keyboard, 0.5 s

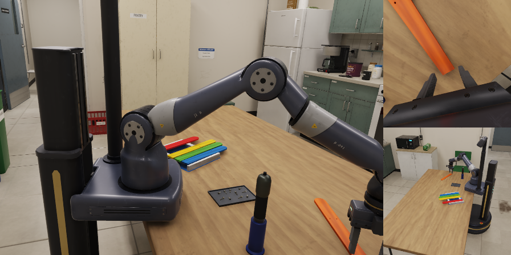R 449 481 575, 0 100 0, 96 0 -29, 56. Base. Camera 522, 1 30 95, 100 -4 0

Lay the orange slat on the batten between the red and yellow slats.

> d1 r2 w44 e50 x1
